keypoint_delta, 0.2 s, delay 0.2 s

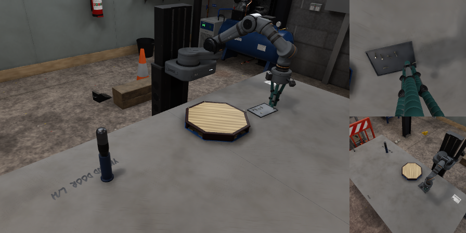R 562 675 1276, -1 100 0, 42 0 91, 12. Base. Camera 715, 2 52 85, 100 -4 0

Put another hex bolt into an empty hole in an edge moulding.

R498508503500501501500501501
